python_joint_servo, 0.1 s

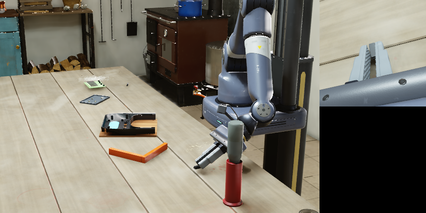R joints -70 56 90 -86 52 -40, 402 417 30, 84 0 -55, 0 -100 0, 11. Torso joints 430. Base. Camera 965 1584 604, -34 -89 -30, -94 35 -1
arm.servo_j([-1.214, 0.986, 1.579, -1.506, 0.908, -0.703])
arm.gripper.move(0.011)
torso.move(0.430)
base.move(0.000, 0.000, 0.000)

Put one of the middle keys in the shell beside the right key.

arm.servo_j([-1.167, 0.878, 1.608, -1.362, 0.837, -0.872])
arm.gripper.move(0.009)
